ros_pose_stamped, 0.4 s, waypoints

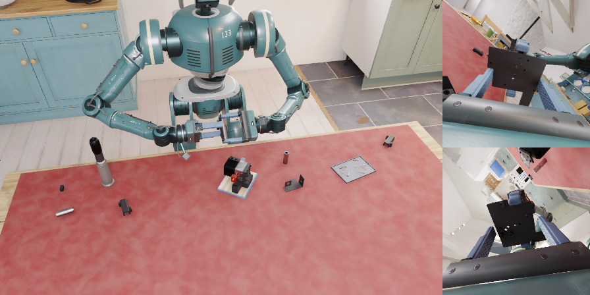R 339 -9 191, 0 100 0, -51 0 -86, 85. L 333 11 184, 0 -100 1, -86 0 51, 86. Base. Camera 1341 -159 1029, -73 12 -68, 17 99 -1
right_pose: {position: {x: 0.3394, y: -0.0087, z: 0.1908}, orientation: {x: -0.682, y: 0.186, z: 0.184, w: 0.683}}
right_gripper: {position: 0.0849}
left_pose: {position: {x: 0.3328, y: 0.0107, z: 0.1843}, orientation: {x: 0.611, y: -0.350, z: 0.353, w: 0.616}}
left_gripper: {position: 0.0862}
base: {forward: 0.0000, left: 0.0000, turn_left: 0.000}

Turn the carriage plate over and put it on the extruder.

right_pose: {position: {x: 0.3392, y: -0.0193, z: 0.1922}, orientation: {x: -0.682, y: 0.186, z: 0.183, w: 0.683}}
right_gripper: {position: 0.0843}
left_pose: {position: {x: 0.3328, y: 0.0107, z: 0.1841}, orientation: {x: 0.611, y: -0.349, z: 0.354, w: 0.616}}
left_gripper: {position: 0.0764}
